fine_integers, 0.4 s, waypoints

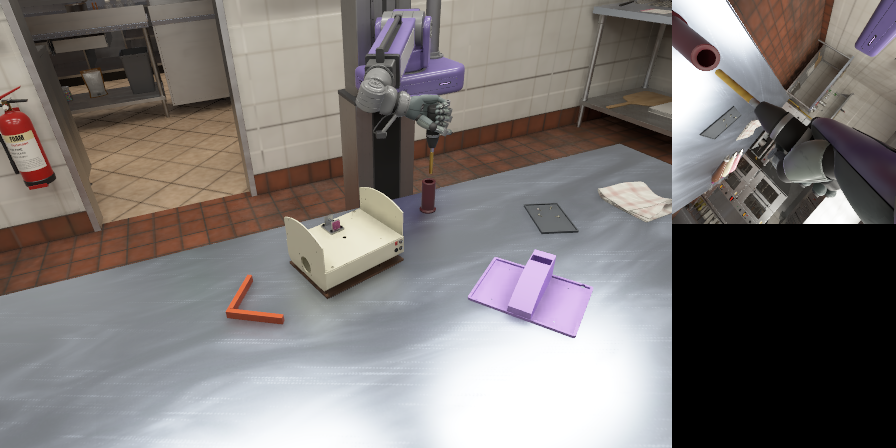R 560 -119 267, 84 50 -20, -54 80 -26, 0, tips 36 65 102, 19 31 76, 6 29 74, -8 26 68, -19 28 64. Base. Camera 1527 -781 711, -80 27 -53, 35 93 -6
56049,-11880,26735,-6961,16332,1982,0,3645,6529,10183,1898,3093,7567,581,2880,7398,-822,2607,6830,-1872,2849,6431,0,0,0

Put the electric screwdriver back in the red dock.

55833,-12116,25260,-6974,16364,1988,0,3345,7329,9782,2000,2945,5226,481,2880,7198,-926,2889,5304,-1487,2930,6336,0,4,0
